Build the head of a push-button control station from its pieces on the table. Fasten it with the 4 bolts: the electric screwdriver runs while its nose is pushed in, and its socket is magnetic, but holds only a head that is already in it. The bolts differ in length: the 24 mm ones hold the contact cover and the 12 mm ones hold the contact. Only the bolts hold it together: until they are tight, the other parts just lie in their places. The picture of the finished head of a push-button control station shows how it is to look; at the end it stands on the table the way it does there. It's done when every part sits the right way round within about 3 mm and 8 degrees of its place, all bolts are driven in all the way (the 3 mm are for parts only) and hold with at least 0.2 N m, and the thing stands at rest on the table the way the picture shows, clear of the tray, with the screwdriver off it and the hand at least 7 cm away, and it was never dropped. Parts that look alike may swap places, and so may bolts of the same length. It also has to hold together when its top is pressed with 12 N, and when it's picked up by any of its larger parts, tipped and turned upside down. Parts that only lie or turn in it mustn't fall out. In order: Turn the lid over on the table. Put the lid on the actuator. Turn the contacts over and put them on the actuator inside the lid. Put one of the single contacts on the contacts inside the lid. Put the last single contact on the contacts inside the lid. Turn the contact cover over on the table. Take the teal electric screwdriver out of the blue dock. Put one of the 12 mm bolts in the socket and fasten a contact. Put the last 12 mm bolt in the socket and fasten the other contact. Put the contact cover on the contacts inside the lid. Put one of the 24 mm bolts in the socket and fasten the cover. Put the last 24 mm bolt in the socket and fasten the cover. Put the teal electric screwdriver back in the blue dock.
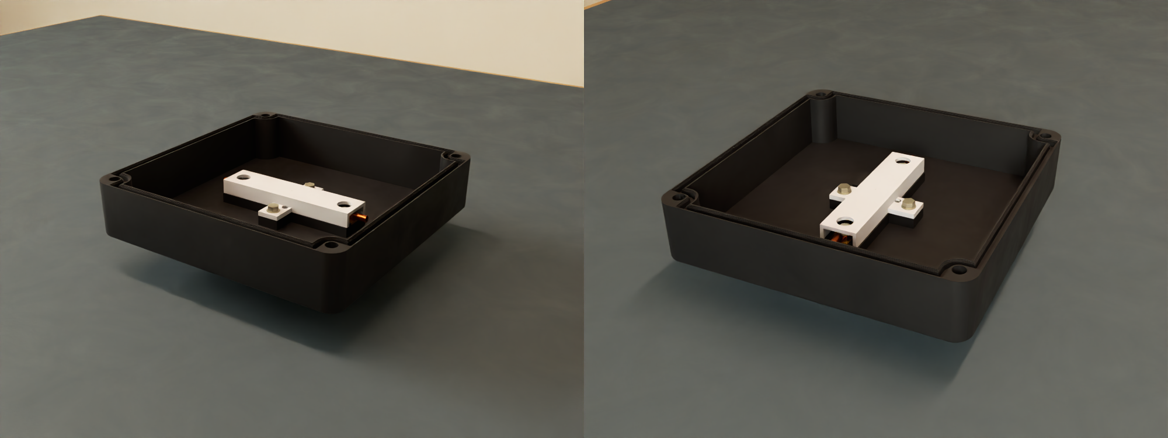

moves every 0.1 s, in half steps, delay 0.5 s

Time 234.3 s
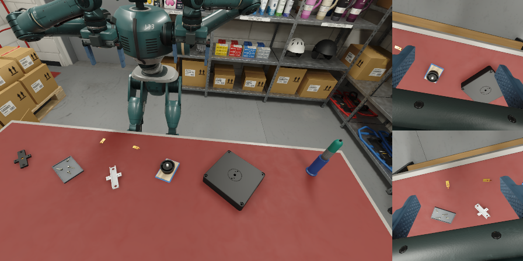C545 R418588426501600498600499495110e350560435 L504584427497600502600504491110e559536475

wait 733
R500496500 L500496500
R500482500e500482500 L500482500e500482500
R500464500e500464500 L500464500e500464500
R500454500e500452500 L500454500e500450500
R500454500e500452500 L500454500e500450500
R500458500e500458500 L500458500e501456498
R500472500 L500472500
hold
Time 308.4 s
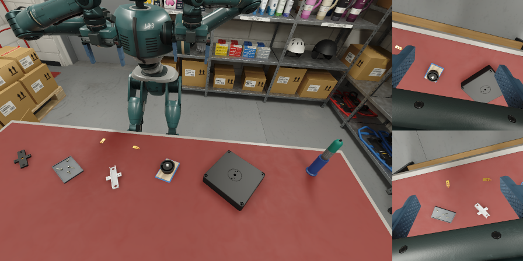C545 R418584426501600498600499495110e350556435 L504580427497600502600504491110e558532475

hold
hold
hold
hold
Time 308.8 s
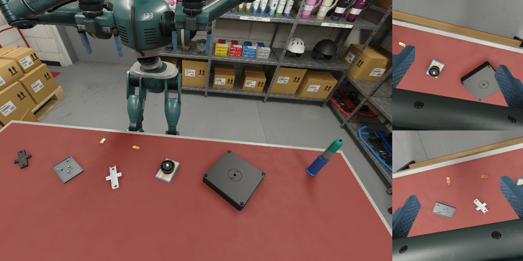C545 R418576426501600497600499495110e350548435 L504571427497600502600504491110e559524475

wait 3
L505500498499494502500
L512500497498488504500e509504510
L520500494498480506500
L527500494499474508500e516514522
L532502492499466513500
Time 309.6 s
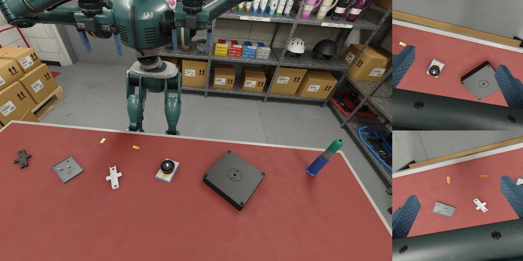C545 R418576426501600498600499495110e350548435 L504571427497600502600504491110e558524475

L537502490498460514500e523528532
L542506490499454517500e524532535
L542510490500452520500e525540533
L541516487501450522500e527550529
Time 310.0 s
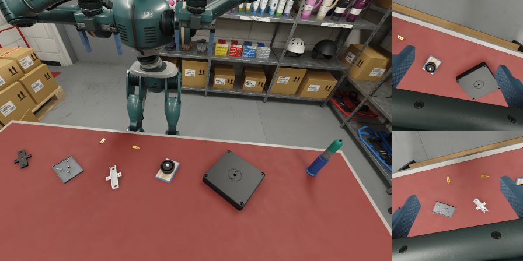C545 R418576426501600498600499495110e350548435 L508571426492600500600508505110e561526478

L537522485505448524500e525556524
L531528485509448526500e523562517
L522532484512450527500e520566509
L513536480513452530500
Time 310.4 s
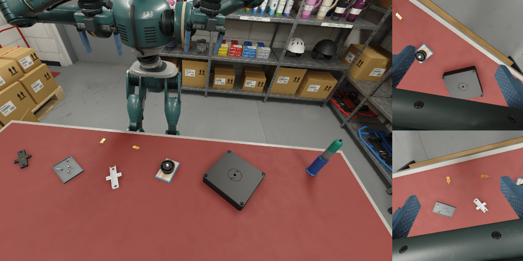C545 R418576426501600498600499495110e350547435 L516573425480598495591520535110e566533485

L501540477516456529500e512570492
L490540474519460528500e508564482
L478540475522466525500
L469536471521470522500e499556462
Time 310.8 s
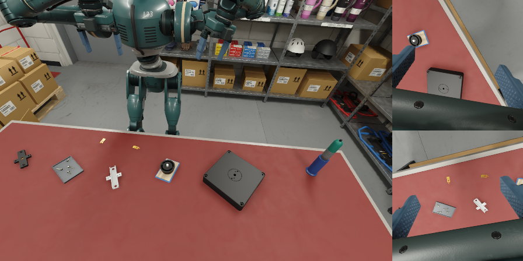C545 R418576426501600498600499495110e350547435 L521578422465593490567532567110e571547489

L463538471522474518500e495552456
L454532471522478514500e490544452
Re502504501 L450528474521482511500e488530451
L449524476521484507500e487524451
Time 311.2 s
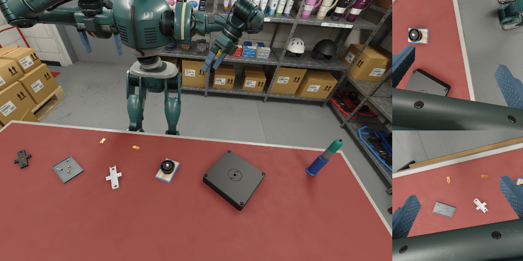C545 R418576426501600497600499495110e350548435 L519586418449586489537533587110e573561485

L450516478520486504500e485518450
L452512481516488503500e486506452
L459514484513490499500
L466510487512492498500e487504466
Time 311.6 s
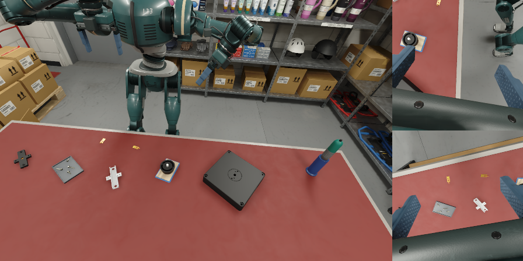C545 R418576426501600497600499495110e349547435 L509593412442581494519521596110e572570476

L474508491509496500500
L481506494507496499500e492494483
L486504496
hold
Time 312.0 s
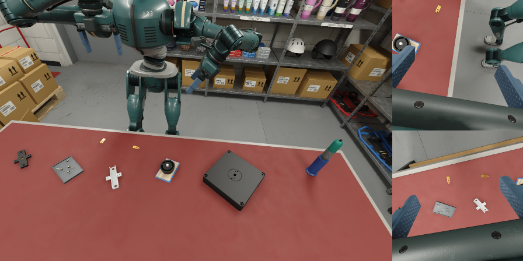C545 R418576426501600498600499495110e350548435 L500596408441580498509509599110e569573466

L498502499
L500500500
hold
hold
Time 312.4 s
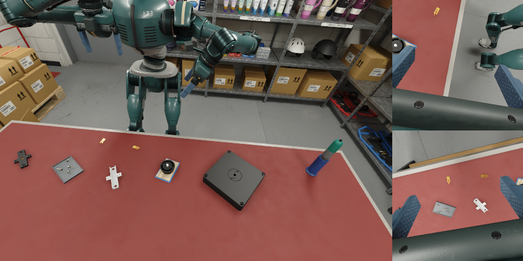C545 R418576426501600497600499495110e350547435 L495597406441581501506503600110e567573462

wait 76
B501502500
B501505500
B502508500
B503511500
B504515500
B505518500
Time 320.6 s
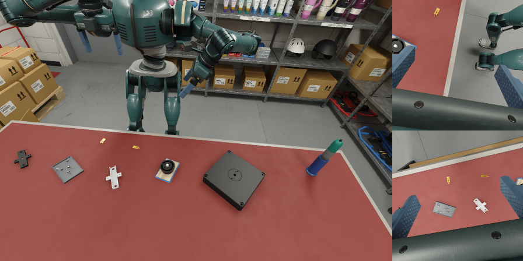C545 R418576426501600498600499495110e350547434 L495597406441581501507503600110e567573461

B505520500
B506523500
B506526500
B507528500
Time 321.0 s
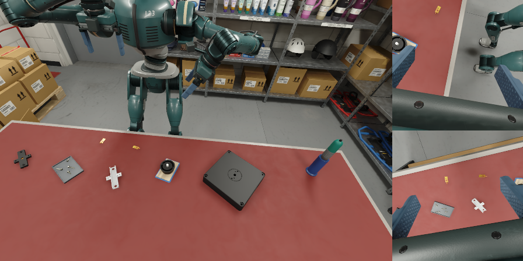C545 R422576424501600497600499495110e354547433 L498597405441581501507503600110e571573460

B508530500
B509532500
B509534500
B509536500
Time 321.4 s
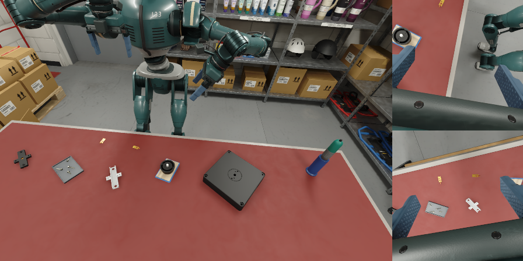C545 R430576421501600497600499495110e363547430 L507597402441581501507503600110e580573457

B510538500
B510538500
B511540500
B510540500
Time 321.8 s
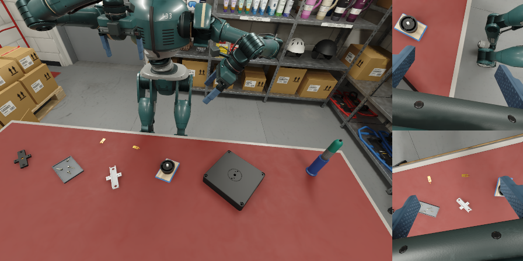C545 R443576417501600498600499495110e376547425 L519597397441581501507503600110e593573452

B511541500
B511541500
B511541500
B510541500
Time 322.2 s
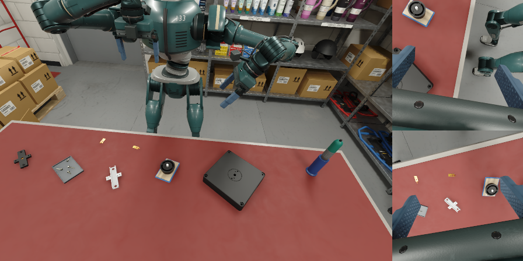C545 R458576412501600498600499495110e392547420 L535597392441581501507503600110e609573447

B510540500
B510539500
B510538500
B510537501
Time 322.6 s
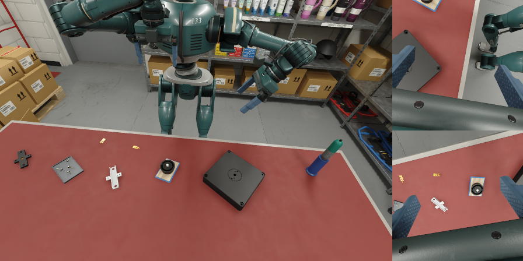C545 R475576406501600498600499495110e409547414 L552597386441581501507503600110e626573441

B510536501
B509534500
B508533499
B508531500
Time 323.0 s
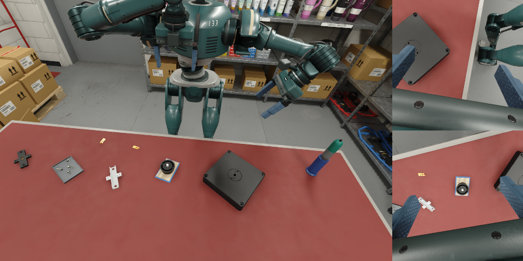C545 R492576400501600498600499495110e425547408 L568597381441581501507503600110e642573435

B507528500
B507525500
B506522500
B505520500
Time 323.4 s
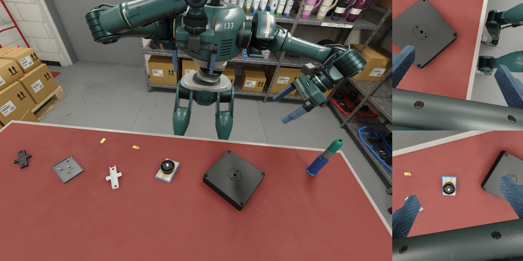C545 R506576395501600498600499495110e439547403 L583597376441581501506503600110e656573430

B504517500
B504515500
B503511500
B502508500
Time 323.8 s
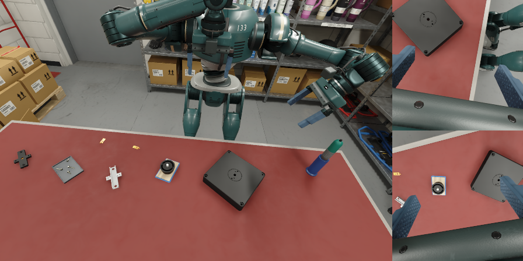C545 R517576391501600498600499495110e450547400 L594597372441581501507503600110e667573427

B501505500
hold
hold
hold
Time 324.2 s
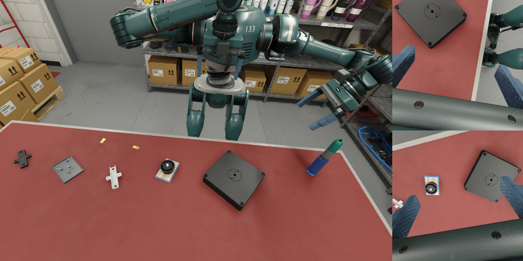C545 R524576389501600498600499495110e456547398 L601597369441581501506503600110e673573424

hold
hold
hold
hold
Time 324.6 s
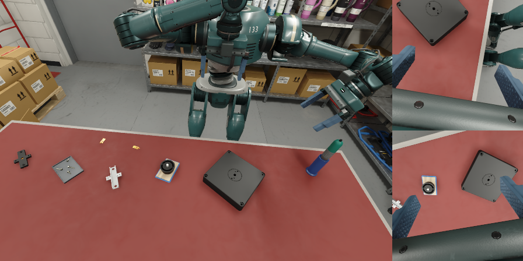C545 R526576388501600498600499495110e457547397 L603597369441581501506503600110e674573424

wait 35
R501504498500506500500e496492505 L495506496503498499500
R502512496499516497500e489480510 L489516491506494496500
R501522492499532497500e481468518 L478532480514488493500
R502532490498548495500e481476518 L467546470519482491494
R505542485497566492500 L462552466522478490500
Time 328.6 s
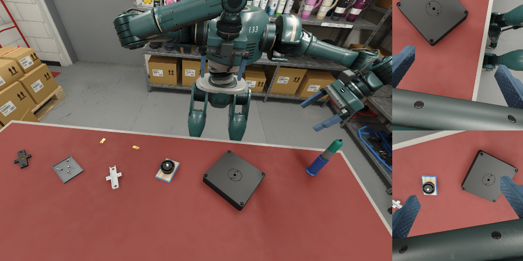C545 R526576388501600498600499495110e457547397 L602597369441581501506503600110e674573424

R506548481498578490497 L466548468520480489481
R506552481498584490500 L470544469517482490500
R505554478498584488485 L471542472515482491480
R505554478501584487500e488514502 L472538475513482490500
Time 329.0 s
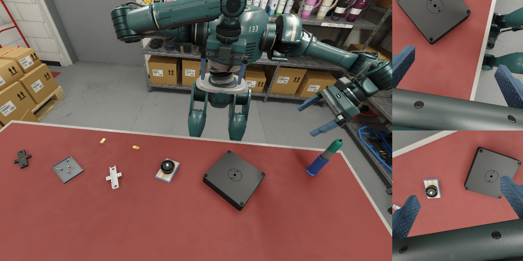C545 R526580387502600496596497474110e455542400 L598603365445583504498494600109e670576418

R507554479504584486480 L474536475513484490481
R508554482504584486500 L473538473513484490500
R506554481502582486481 L473540473516484489500
R507552479503584484500 L465546470516480487500
